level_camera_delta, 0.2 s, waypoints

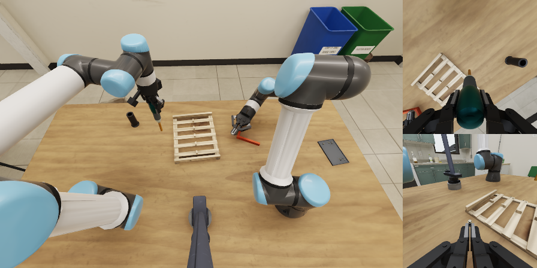R 179 773 507, -59 31 -74, -78 1 63, 2. L -205 570 500, -2 100 0, -79 -1 61, 37. Camera 850, 0 85 53, 100 0 0

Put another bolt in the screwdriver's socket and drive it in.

R493510504498508503498 L500499500500500500491
